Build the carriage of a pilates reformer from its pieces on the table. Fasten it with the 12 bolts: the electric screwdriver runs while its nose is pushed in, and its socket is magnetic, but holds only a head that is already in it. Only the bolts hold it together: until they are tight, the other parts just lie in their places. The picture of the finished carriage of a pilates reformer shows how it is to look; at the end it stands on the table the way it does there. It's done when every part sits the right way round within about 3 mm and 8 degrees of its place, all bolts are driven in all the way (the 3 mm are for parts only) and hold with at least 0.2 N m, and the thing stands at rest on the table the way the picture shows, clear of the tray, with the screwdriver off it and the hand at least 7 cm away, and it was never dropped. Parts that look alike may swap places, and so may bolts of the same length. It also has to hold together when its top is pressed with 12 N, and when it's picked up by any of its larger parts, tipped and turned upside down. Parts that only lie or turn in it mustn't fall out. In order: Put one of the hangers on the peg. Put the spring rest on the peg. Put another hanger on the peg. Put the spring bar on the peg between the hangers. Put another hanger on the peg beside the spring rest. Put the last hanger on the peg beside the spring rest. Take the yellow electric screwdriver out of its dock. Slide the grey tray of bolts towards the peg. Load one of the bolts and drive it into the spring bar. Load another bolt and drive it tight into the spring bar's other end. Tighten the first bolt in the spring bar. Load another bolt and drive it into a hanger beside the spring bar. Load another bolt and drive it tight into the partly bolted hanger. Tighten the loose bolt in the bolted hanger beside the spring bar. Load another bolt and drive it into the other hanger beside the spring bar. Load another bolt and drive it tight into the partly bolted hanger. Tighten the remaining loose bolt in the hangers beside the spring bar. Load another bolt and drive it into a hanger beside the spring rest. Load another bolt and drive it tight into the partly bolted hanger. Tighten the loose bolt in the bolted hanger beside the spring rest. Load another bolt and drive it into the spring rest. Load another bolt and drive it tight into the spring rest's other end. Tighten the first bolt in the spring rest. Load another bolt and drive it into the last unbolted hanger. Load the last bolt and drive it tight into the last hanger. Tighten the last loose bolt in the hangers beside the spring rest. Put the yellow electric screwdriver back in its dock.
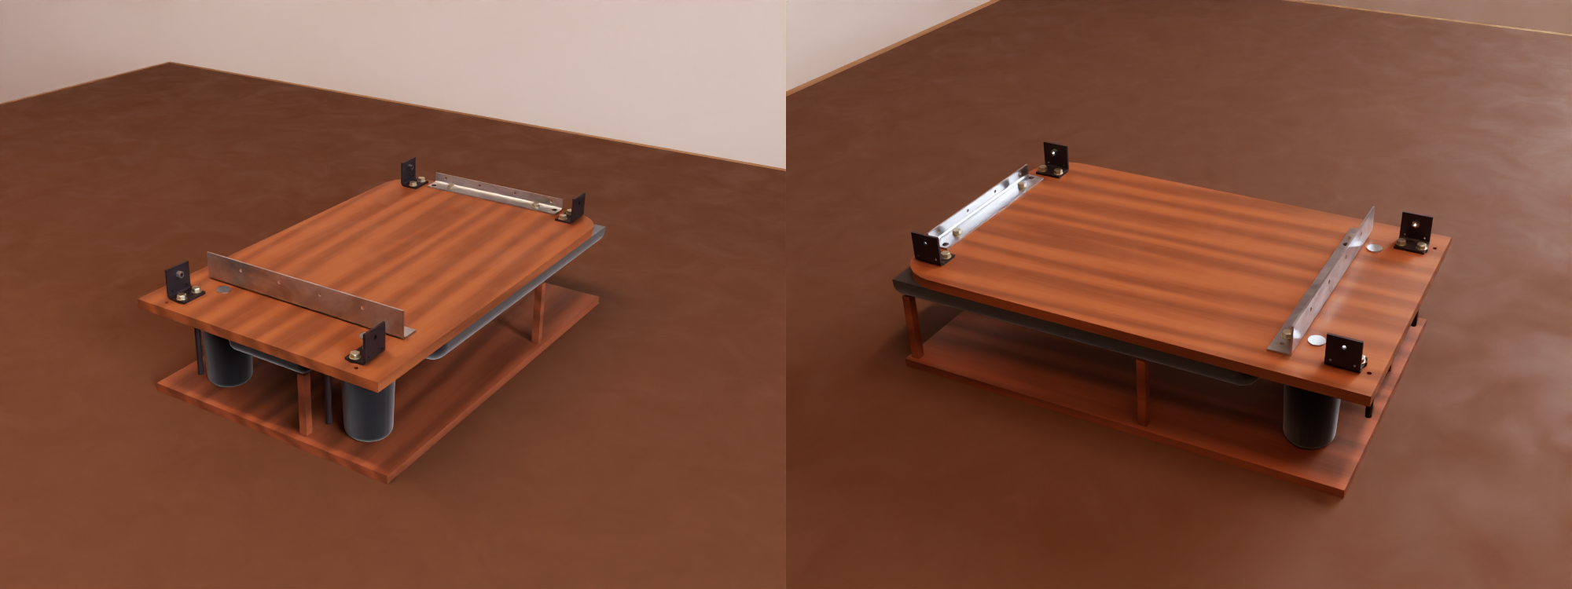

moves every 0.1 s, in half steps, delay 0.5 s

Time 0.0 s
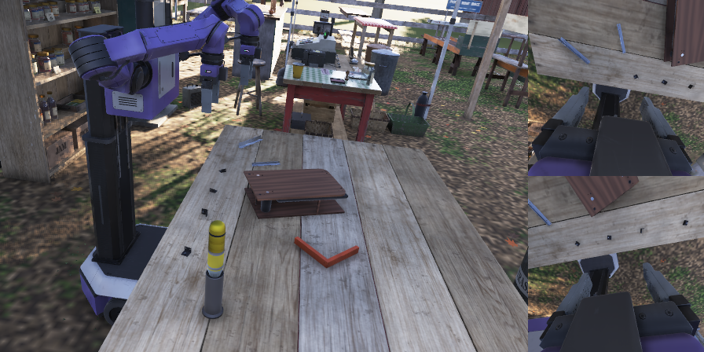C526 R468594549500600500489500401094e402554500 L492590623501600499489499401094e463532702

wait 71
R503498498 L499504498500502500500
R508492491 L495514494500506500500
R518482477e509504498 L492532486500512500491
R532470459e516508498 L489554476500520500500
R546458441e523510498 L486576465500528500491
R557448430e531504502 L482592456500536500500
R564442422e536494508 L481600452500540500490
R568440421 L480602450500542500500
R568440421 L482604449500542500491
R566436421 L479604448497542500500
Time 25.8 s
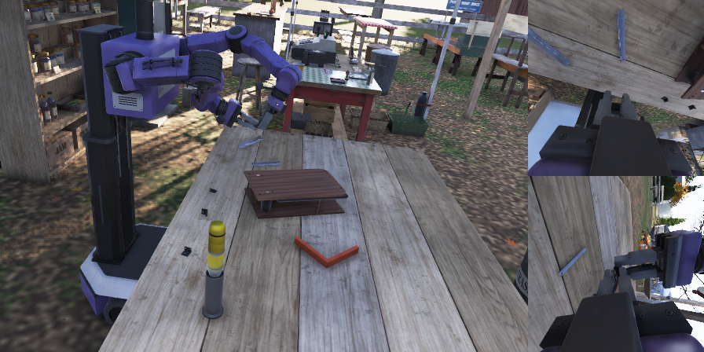C526 R507629618591540507540408502013e464564543 L510631618462593497506499400020e481561684

hold
R499500498500500500497
hold
hold
hold
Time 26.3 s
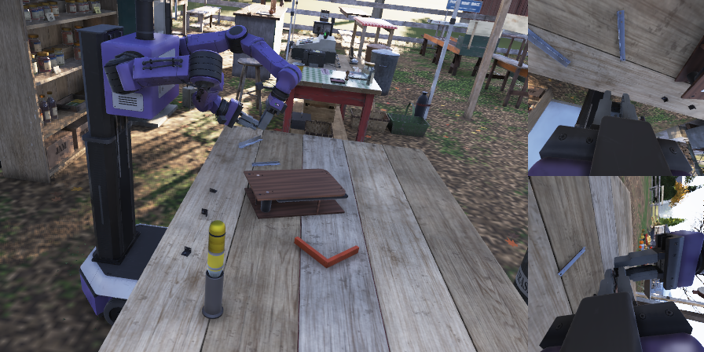C526 R507629618591540507540408502005e464564543 L510631618462593496506499400020e481561684

hold
R500500500500500500507
hold
hold
hold
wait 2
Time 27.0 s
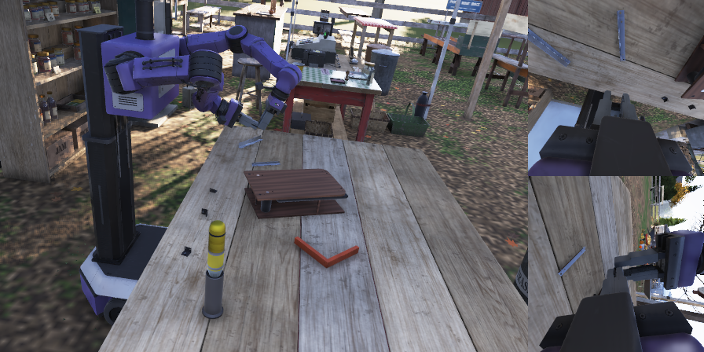C526 R507630618591540507540408502003e464564543 L510631618462592496506499400020e481561684

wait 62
L500500500499500498515
L500500500499500498513
hold
hold
L500498500
L504490499
L510478500
L518462501
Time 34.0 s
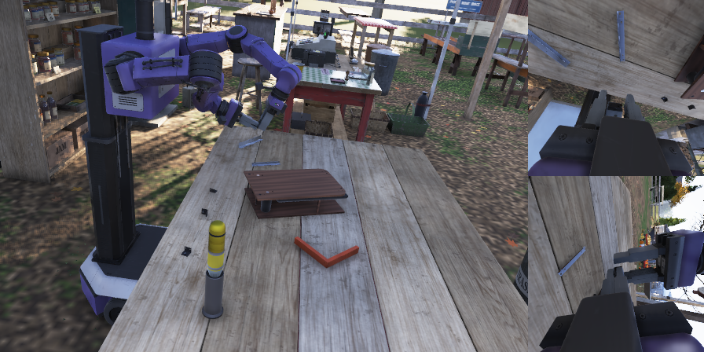C526 R508630618591540507540408502004e464564543 L510631618463593496506498400032e481561684

R500500497500502500500 L524450502500498497500
R499500486505508506500 L525452504500496490500
R500504470510516513500 L525464504499494478500
R499506456516524521500 L525480506497490470500
R500510447518530524500 L522488506497488462500
R501508444519532526500e479502458 L523494508496486458500
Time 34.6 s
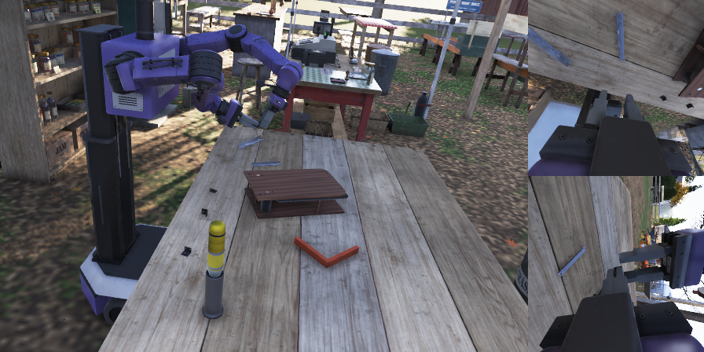C526 R508630618591540507540408502004e464564543 L512628618463593496506498400033e480560683

R500510443518532527500 L525494506496486455500e482466546
R498510444519532528500 L525494506495486456500
R498510444519532528500 L523490508495488456500
R498510444519532528500 L522490509492488459500
R498510444518532527500 L521488512490490460500
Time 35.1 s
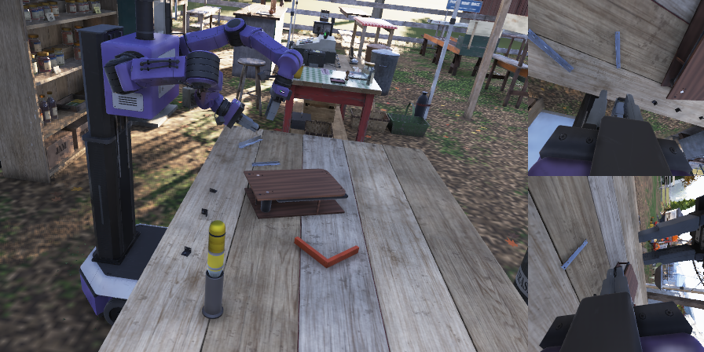C526 R508631611587549500549414489004e462563538 L518621619479597493512496401033e479554688

R496510445518532527500e473504460 L520488513487490460500
R496510445518534527500 L518486511484492459500
R495510446520534527500 L517486510481494462500
R496510445520532527500 L516482511478494464500
R495508446518532527500 L515482514475496466500
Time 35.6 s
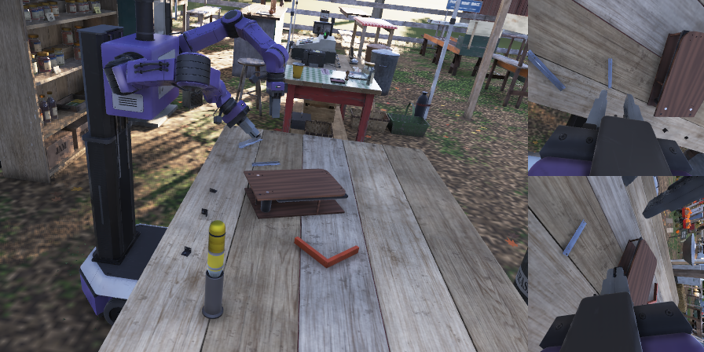C526 R507633598573567488560429464004e457563528 L523619620513599489519487403033e475548697

R496508448518532527500 L514480515472498466500
R494506449518532527500e474508472 L512480516470502467500
R494506449519532528500 L510478517469502468500
R494508449519532528500 L509474516467506470500
R494508449519532528500 L506474515467508472500
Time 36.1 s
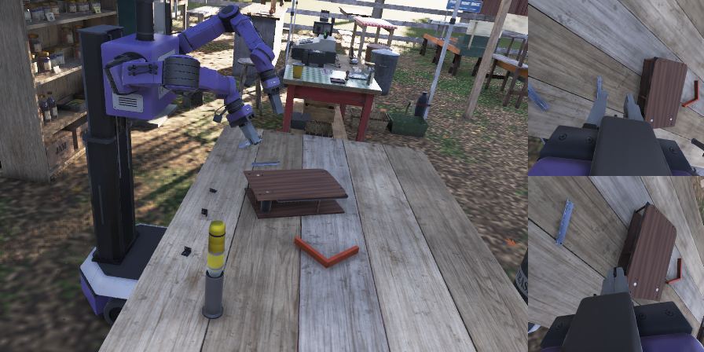C526 R506635586554583484560449439004e450564520 L527616623542588479518469407033e471544708

R496508451519532526500 L503474518468512477500
R497508450519532526500 L502472519467514480500
R494506449518532527500 L501472522467520482500
R496508451518530527500e485514484 L500470523466522485500
R494516459515526524500 L498470527468526487500
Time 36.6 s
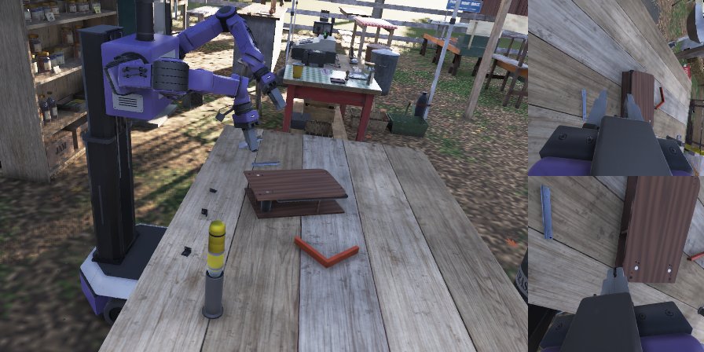C526 R505637575531594486551471419004e444565514 L530611626562568461507445417033e466547722

R497528470510520517500 L493470528470528490500
R498534484507512510500 L492472529472532493500
R500532493 L490470527476534498500
R499520498 L489468528478536501500
L490468530484536505500
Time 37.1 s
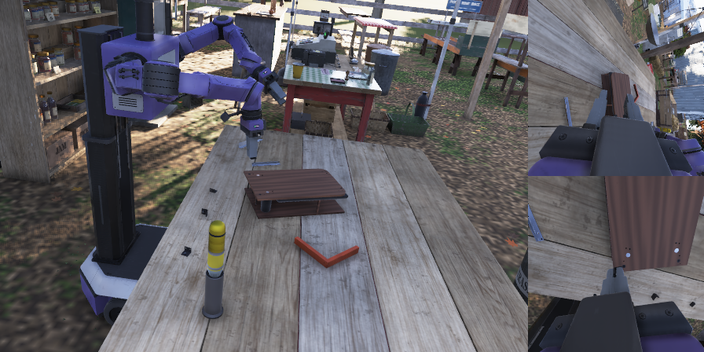C526 R504639563509600495534493406004e440567509 L530605630564545438488426433033e460559738

L488470534492538509500
L488472537498538514500
L488474537505538516500
L486476535509538518500
L488478534514534519500
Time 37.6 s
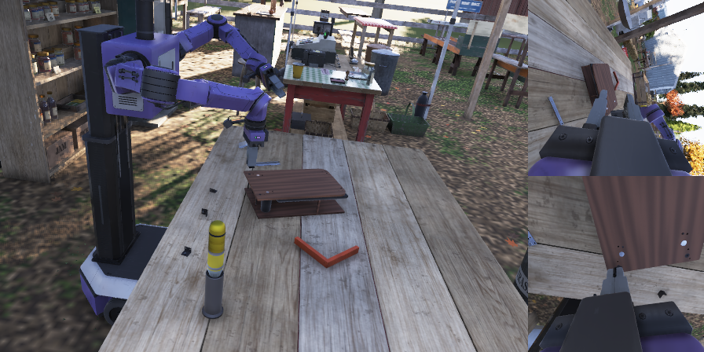C526 R504645560500600501525500403004e440570508 L528598637548528417471415455033e452556744

R500500500 L490482533518530521500
L490482530526526521500
L489484528530524523500
L490484527534520522500
L493486528537516522500
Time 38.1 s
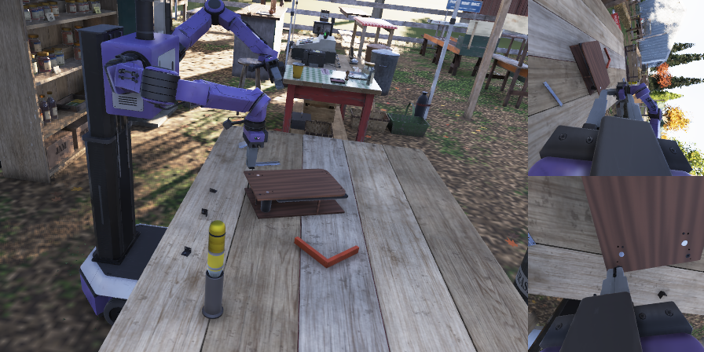C526 R503645559500600501525500403004e439570508 L525592645520529406468411466033e450541737

L495484526538514521500
L495484526540512520500
L495484524540508520500
L495486524542504519500
L497488522540502517500
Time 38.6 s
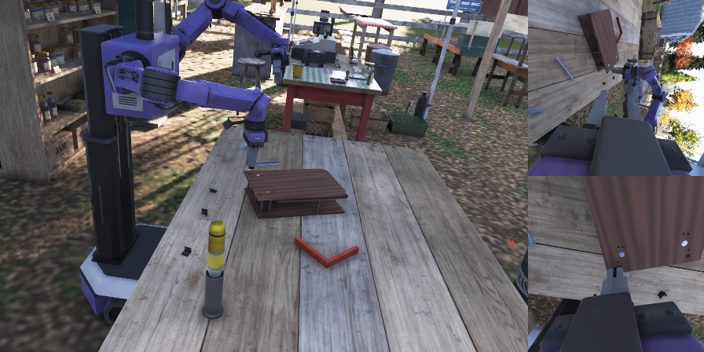C526 R504645559500600500525500403004e440570508 L522589652495546412475414456033e452534728

L497488522540500517500
L498490521541498514500
L498492521542496513500
L497492520544494512500
L497492520544492512500
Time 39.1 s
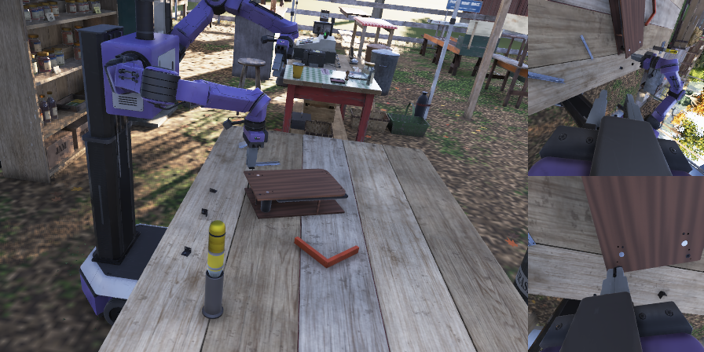C526 R504645559500600500525500403004e440570508 L521585658479568430484427434033e454528717

L499492518543490510500
L499492518543490510500
L499492518543490510500
L499490518544490512500
L500490517541492512500
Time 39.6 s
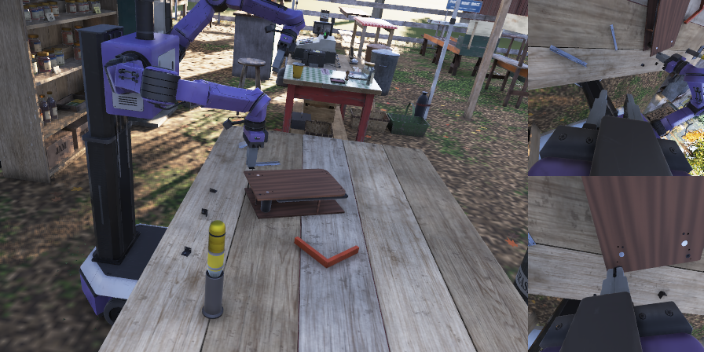C526 R504645559500600500525500403004e440570508 L520583663471584454492450414033e456525706

L501490514537492510500
L500494510525496506500
L499496506
L500498503504500502500
hold
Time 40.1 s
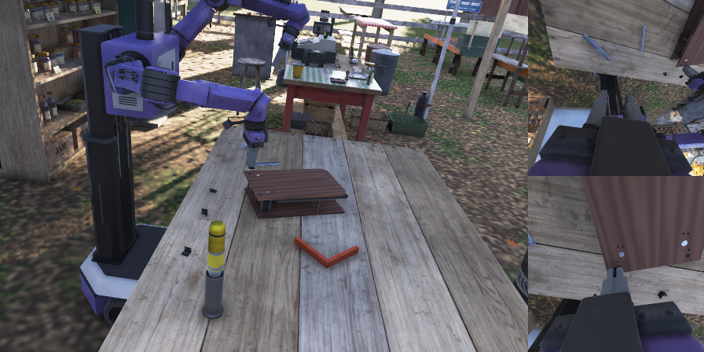C526 R504645559500600500525500403004e440570508 L520582667466592481503481402033e457525695

L500500500
hold
hold
hold
L498500501
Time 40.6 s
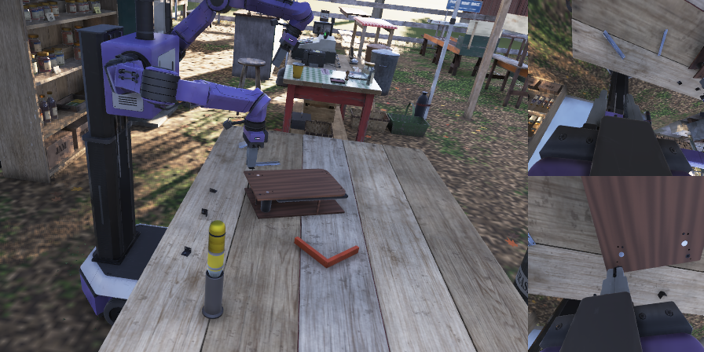C526 R504645559500600501525500403004e440570508 L520580669462593496506499400033e460526689

hold
hold
hold
hold
hold
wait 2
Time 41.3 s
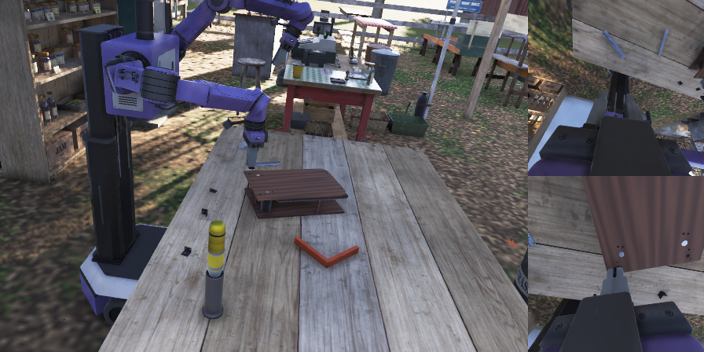C526 R504645559500600501525500403004e439570508 L520581669462593496506499400033e460527689

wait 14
R500504500
R500510503
R500518503
R500520503
R501520502
R501516502
R501512502
R500510500
hold
R500504500
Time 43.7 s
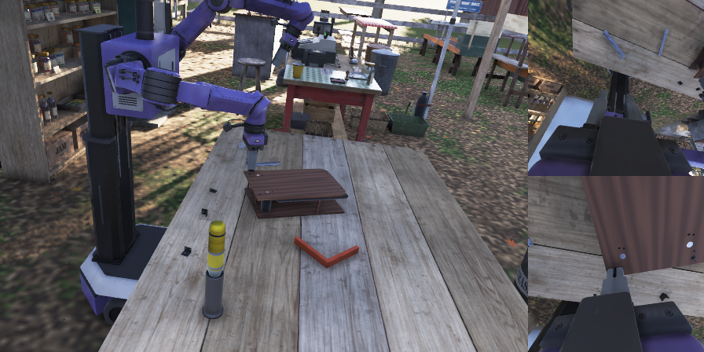C526 R503648560500600500525500403004e440571509 L520581669462593496506499400033e460527689

hold
hold
hold
hold
hold
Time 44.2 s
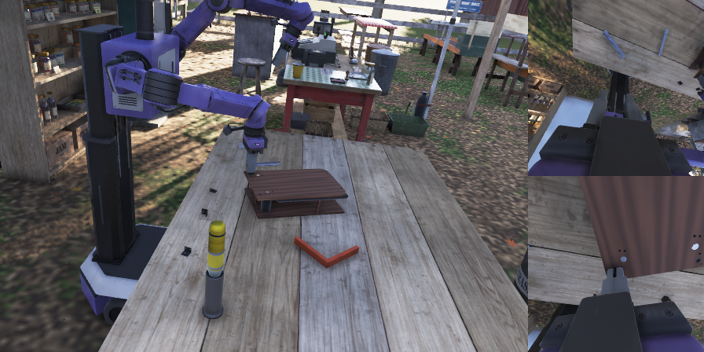C526 R504651560500600501525500403004e441572509 L520581669462593496506499400033e460527689

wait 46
R500500500500500500515
R500500500500500500508
R500498500500500500497
R500494500
R500486500500500500497
R500474500e496498498
R500464500
R500456500
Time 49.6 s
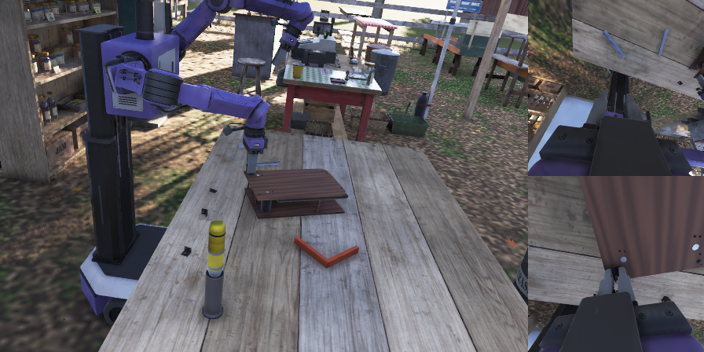C526 R504651560500600501525500403012e441572509 L520581669462593496506499400033e460527689

R500454500
R500466500
hold
hold
hold
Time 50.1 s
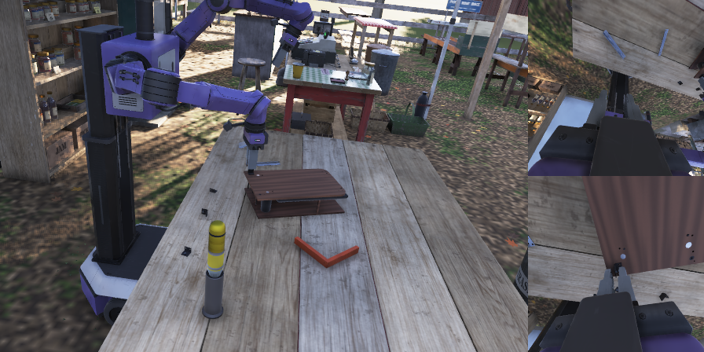C526 R504646560500600501525500403012e440571509 L520581669462592496506499400033e460527689

hold
hold
R500494500 L500494500
R500480500e500482500 L500480500e498480497
R500460500e500462500 L500460500e498458497
R500444500e500444500 L500442500e498438497
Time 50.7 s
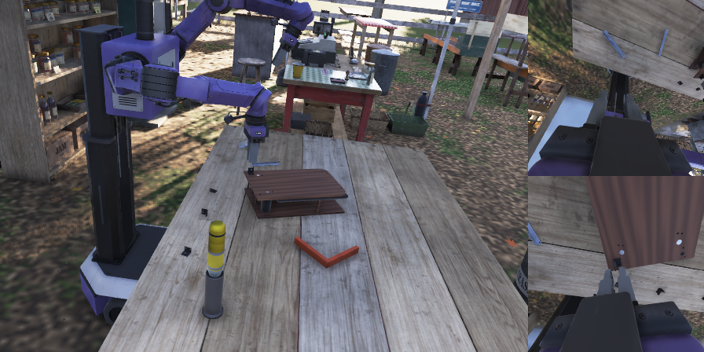C526 R504641560500600501525500403012e439568509 L520581669462592496506499400033e460527689

R498436501e501434502 L497434500e499432498
R498434501e501434502 L500434500e500430500
R500440500e502438499 L500440500e500434500
R500454500 L501454502500500500500e501444502
R500472500 L500472500
hold
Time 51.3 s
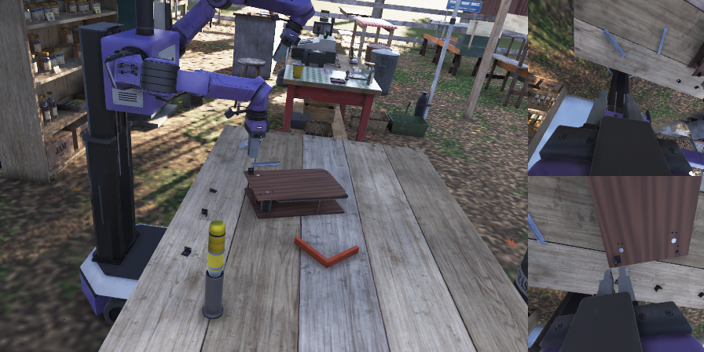C526 R504635560500600501525501403012e439563509 L520575669462593496506499400033e460521688

hold
hold
hold
L500500500
hold
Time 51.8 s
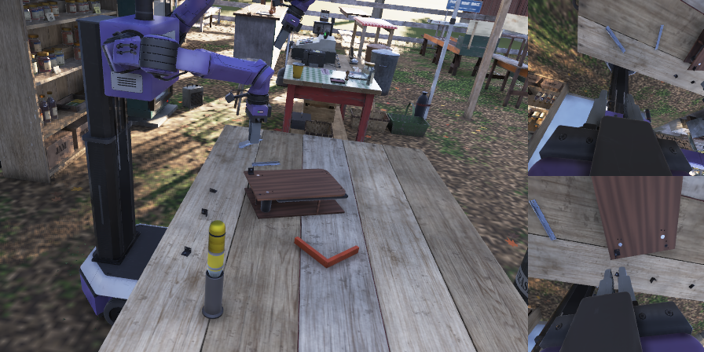C526 R504623560500600501525500403012e439550509 L520562669463593496506499400033e459509688

hold
R499500498 L500500497 B500500496
R496500491500502500500 L503500490500502500500 B500500489
R487500480500504500500 L506498478500504500500 B500500480
R482500469500508500500 L508498464500508500500 B500500471
R475500464500510500500 L508498454502508499500 B500500462
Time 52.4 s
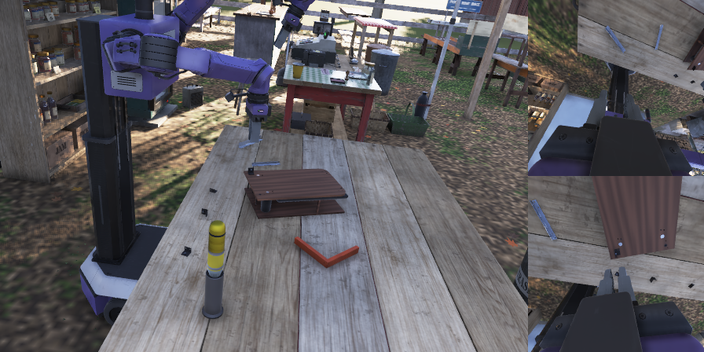C526 R504623560500600501525500403012e439550509 L520562669463593496506499400033e459509688

R473500460500510500500e463512478 L507500452500510500500 B500500453
R471500464500510500500 L505500454500510500500 B500500446
R470500467500508500500 L503500458500510500500 B500500440
R471500474500508500500 L500500460500508500500 B500500434
R473500478500508500500 L498500464500506500500 B500500428
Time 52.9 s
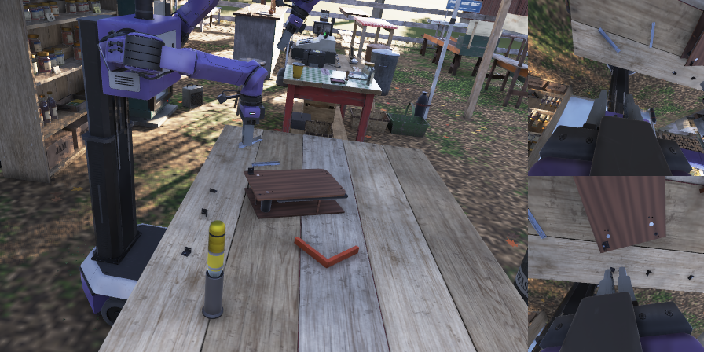C526 R497623550500600500516500401012e431550505 L523562656462593500497498400033e463511682

R473500480 L495498466500506500500 B500500423
R474500482500506500500 L494498469500506500500 B500500419
R476498485 L494498475500506500500 B500500417
R481498492500504500500 L493500480 B500500415
R486498495498504501500 L495500486499504498500 B500500413
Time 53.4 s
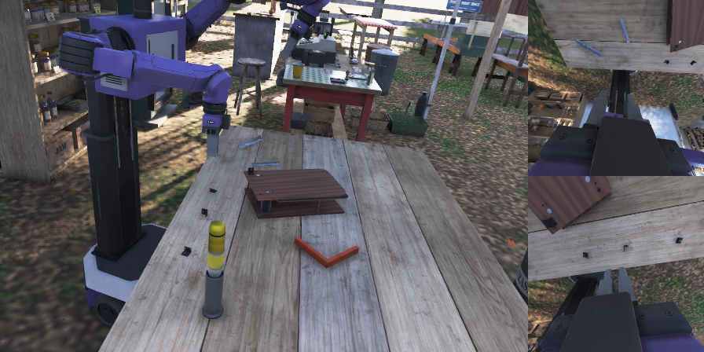C526 R470623522501600500488500401012e396552496 L525562618464593510470499405033e474514660

R489500498 L496500491 B500500412
B500500413
B500500415
R503498500 L502500503 B500500418
R508498501 L506500508500498500500 B500500422
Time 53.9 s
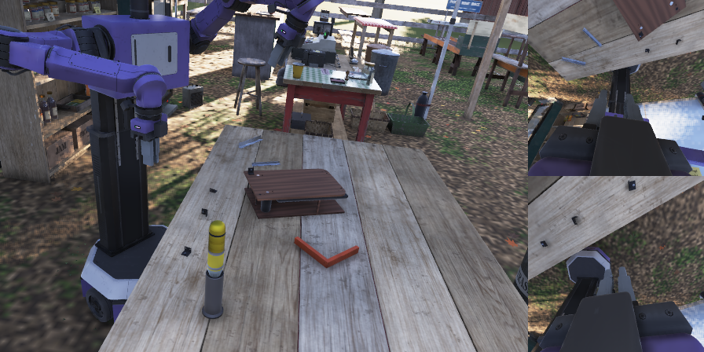C526 R429623501501600500456501410012e350553500 L513562572469592522440499420033e479518629

R516498501500498500500 L511498514500496500500 B500500426
R521498502500496500500 L515498516500496500500 B500500431
R524498499500494500500 L519498518500496500500 B500500437
R529500498500494500500 L522500519500494500500 B500500444
R532500496500492500500e524500482 L526500521500494500500 B500500451
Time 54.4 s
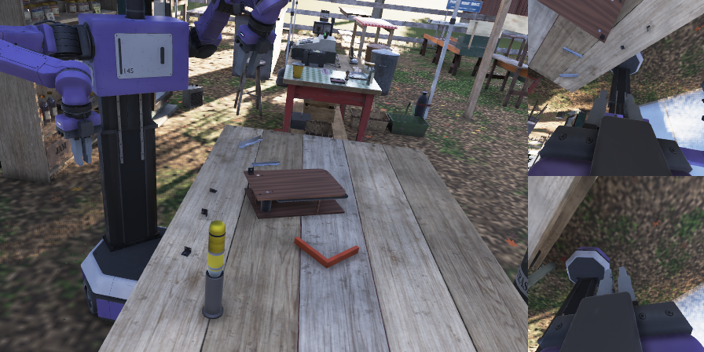C526 R387623494500600500430500428012e311554518 L489563536478593530418499443033e474519600

R536500495500492500500 L530500523500492500500 B500500459
R538500494500492500500 L534500525500492500500 B500500467
R542498493500492500500 L536500525500490500500 B500500476
R544498492500492500500 L540500527500490500500 B500500485
R548498491500490500500 L542500529500490500500
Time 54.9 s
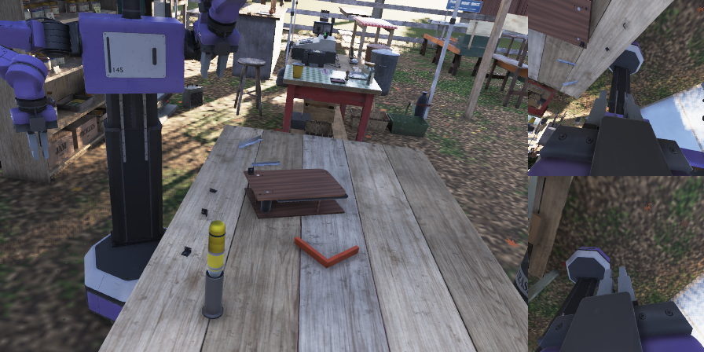C526 R361623496500600500418500443012e290552536 L468562518484593534409499460033e466516583

R546500491500490500500 L540500527498492501500 B507500499
R538500494500492500500 L532500523498492501500 B519500501
R526502491 L523500510 B533500501
R516506488 L512504496503498500500 B544500501
R507506490502498499500 B554500500
